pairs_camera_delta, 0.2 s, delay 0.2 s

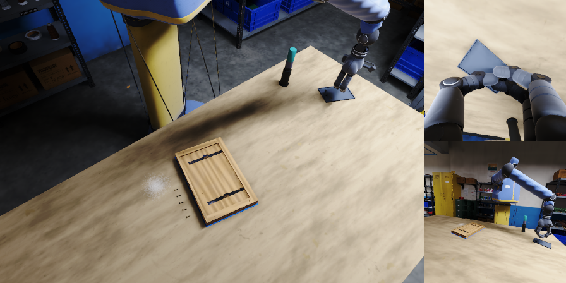R 595 -250 1294, 0 59 80, -66 60 -45, 0, tips 0 -6 157, 15 6 159, -15 4 159. Base. Camera 954, 1 -60 -80

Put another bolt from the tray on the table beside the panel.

position x=-75 y=+33 z=-35 rotation rx=+0.3 ry=+3.5 rz=+5.4 thumb thumb_x=+0 thumb_y=+2 thumb_z=-1 index index_x=+0 index_y=-2 index_z=-1 middle middle_x=+0 middle_y=-2 middle_z=-1
